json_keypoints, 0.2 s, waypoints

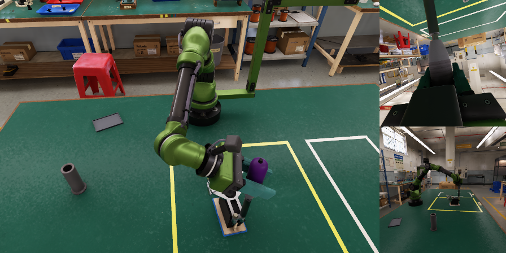R 530 62 245, 20 89 -40, -98 21 0, 40. Camera 801 -128 683, -73 7 -68, 9 100 0
{"arm": {"points": [506.7, -45.3, 293.8, 559.7, 55.4, 245.3, 500.7, 68.4, 245.3]}}

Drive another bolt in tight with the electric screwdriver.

{"arm": {"points": [506.6, -45.2, 286.9, 554.8, 56.5, 238.3, 505.5, 67.3, 238.3]}}
